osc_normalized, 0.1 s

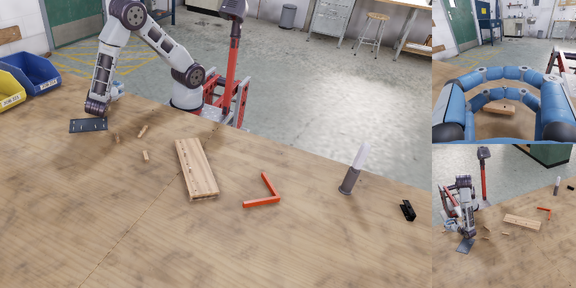R 525 -278 67, -90 -42 -12, -42 91 0, 0, tips 18 -6 130, 18 5 130, -18 7 130, -18 -6 130. Base. Camera 1561 660 764, -75 -29 -59, -42 90 9

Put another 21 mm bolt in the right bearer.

[0.000, 0.000, -0.012, 0.000, 0.000, 0.000, 0.99, 0.000, 0.000, 0.000, 0.000, 0.000, 0.000, 0.000, 0.000, 0.000, 0.000, 0.000, 0.000, 0.000, 0.000, 0.000]
